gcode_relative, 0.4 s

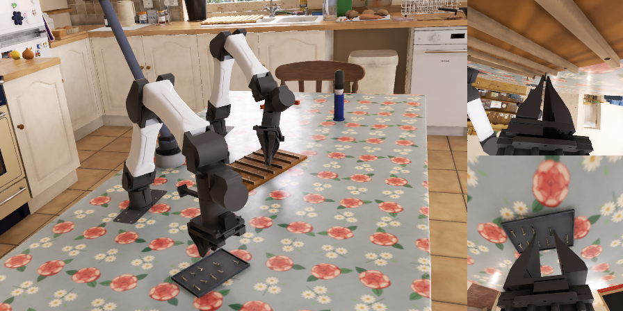R 364 -521 803, 4 -2 -100, 45 89 0, 30. L 359 -18 796, 4 -71 -71, 100 7 -2, 6. Camera 767 -1321 1389, -34 86 -38, 94 34 -7

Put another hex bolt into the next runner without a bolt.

T1 G91 G1 X1.9 Y0.3 Z-3.6 A-0.2 B-0.3 C0.1 S29.6
T2 G91 G1 X0.0 Y0.0 Z0.0 A0.0 B0.0 C0.0 S3.8
